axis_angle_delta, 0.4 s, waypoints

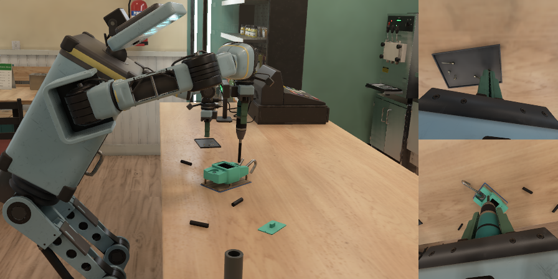R 555 -11 235, -2 1 -100, 1 -100 -1, 37. L 486 564 34, 0 -1 -100, 23 97 -1, 2. Base. Camera 293 -1575 578, 9 96 -26, 100 -9 2

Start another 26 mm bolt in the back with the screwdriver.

right position: -1.0 5.3 1.2; rotation: 1.00 -0.03 -0.01 12.5; gripper: 0.0
left position: 0.6 -5.9 1.8; rotation: -0.39 0.10 0.92 24.5; gripper: 0.0
base: 0.0 0.0 0.0
